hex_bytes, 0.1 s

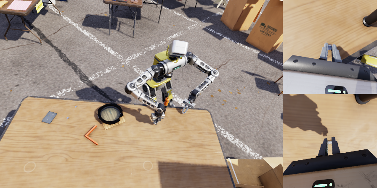R 294 1350 924, 0 100 0, 95 0 30, 13. L 583 1360 1079, -36 82 -45, -79 0 62, 13. Base. Camera 1396, 9 73 68, 99 -12 0

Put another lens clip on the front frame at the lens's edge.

8007FF6D7800800800FFF88B80373A800800800FFF800800800
